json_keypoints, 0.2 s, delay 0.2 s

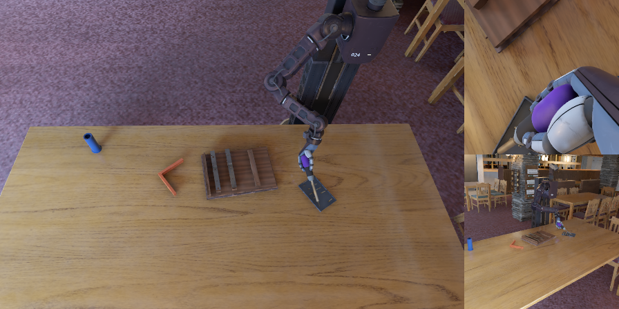R 530 -249 85, 92 10 -38, -30 -44 -84, 22, tips 12 21 104, 20 54 105, 5 57 105, -8 36 47, -18 35 43. Base. Camera 1120 -623 1180, -52 4 -85, 4 100 2
{"arm": {"points": [419.7, -261.2, 130.8, 536.2, -239.8, 102.4, 523.4, -258.5, 66.9], "thumb": [11.7, 21.2, 104.4], "index": [19.9, 54.4, 104.8], "middle": [4.7, 57.4, 104.9], "ring": [-8.1, 36.0, 47.1], "little": [-18.2, 35.2, 42.5]}, "base": [0.0, 0.0, 0.000]}

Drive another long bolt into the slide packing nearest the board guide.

{"arm": {"points": [416.9, -271.8, 134.2, 531.2, -253.7, 99.8, 522.8, -266.0, 76.6], "thumb": [13.1, 37.1, 100.3], "index": [18.7, 47.5, 102.3], "middle": [5.3, 48.9, 102.2], "ring": [-8.2, 35.3, 47.6], "little": [-17.7, 34.4, 43.3]}, "base": [0.0, -0.2, 0.000]}
